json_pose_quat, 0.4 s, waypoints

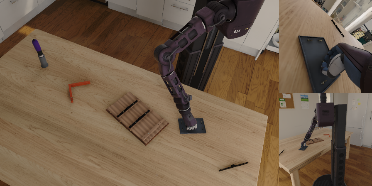R 327 -335 3, 0 0 -100, 96 27 0, 1, tips 14 29 91, 15 50 92, 5 36 62, -9 34 55, -18 33 50. Base. Camera 836 -946 1208, -54 29 -79, 41 91 6
{"arm": {"position": [0.327, -0.335, 0.003], "rotation": [0.002, -0.604, -0.797, -0.001], "gripper": 0.001, "thumb": [0.014, 0.029, 0.091], "index": [0.015, 0.050, 0.092], "middle": [0.005, 0.036, 0.062], "ring": [-0.009, 0.034, 0.055], "little": [-0.018, 0.033, 0.050]}, "base": [0.000, 0.000, 0.000]}

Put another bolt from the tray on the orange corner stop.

{"arm": {"position": [0.328, -0.334, 0.000], "thumb": [0.015, 0.029, 0.090], "little": [-0.017, 0.033, 0.050]}}
